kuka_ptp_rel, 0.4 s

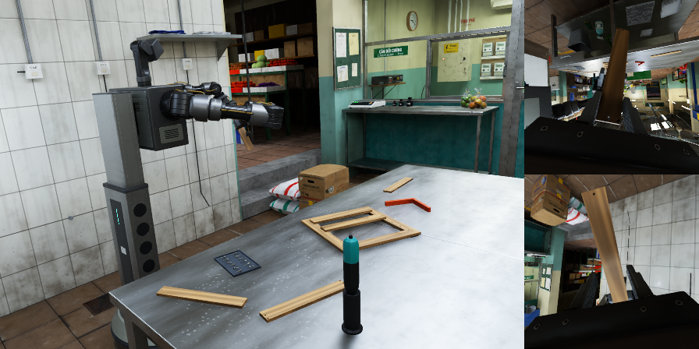R joints 74 38 -79 112 -29 -20 69, 598 -35 301, 51 75 -42, -86 43 -28, 52. L joints 95 17 -96 45 -65 71 11, 627 62 362, -31 -86 -40, 86 -43 26, 38. Torso joints 753. Base. Camera -891 -1663 588, 68 69 -25, 69 -72 -7

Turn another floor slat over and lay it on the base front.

R: PTP_REL {A1 -0.15, A2 -1.77, A3 0.20, A4 -1.30, A5 0.12, A6 0.99, A7 -0.86}
L: PTP_REL {A1 -0.58, A2 2.73, A3 2.03, A4 1.82, A5 -1.39, A6 -1.98, A7 -0.48}
L: GRIP(28.1)
SET_base({forward -72.4, left 2.9, turn_left -4.67})
